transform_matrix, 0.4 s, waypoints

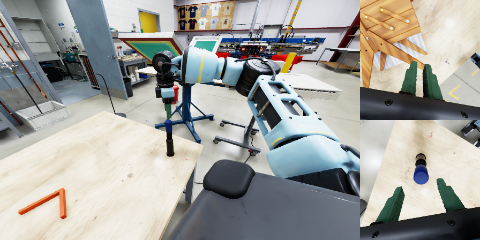R 537 -385 286, 0 -1 -100, -82 58 0, 58. L 452 337 282, 0 0 -100, -77 -64 0, 12. Base. Head -48 34. Camera 175 -66 564, 55 -62 -56, -74 -67 0
right matrix: -0.578 -0.816 -0.002 0.537 -0.816 0.578 -0.008 -0.385 0.008 -0.003 -1.000 0.286; gripper: 0.058
left matrix: 0.639 -0.769 -0.002 0.452 -0.769 -0.639 -0.004 0.337 0.001 0.004 -1.000 0.282; gripper: 0.012
base: 0.000 0.000 0.000
head: -0.838 0.595

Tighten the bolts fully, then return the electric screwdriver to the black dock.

right matrix: -0.578 -0.816 -0.003 0.537 -0.816 0.578 -0.009 -0.385 0.009 -0.003 -1.000 0.292
left matrix: 0.640 -0.769 -0.001 0.452 -0.769 -0.640 -0.004 0.337 0.002 0.003 -1.000 0.282
